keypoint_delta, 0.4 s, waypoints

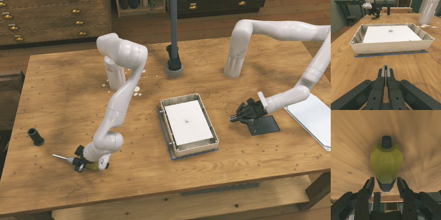R -379 1101 566, -55 82 15, -28 -1 -96, 52. L 332 1072 781, -89 44 -13, -14 0 99, 2. Camera 1131, 0 79 61, 100 0 0

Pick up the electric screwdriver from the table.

R500502500489500462511500539 L500501500500500496499500505
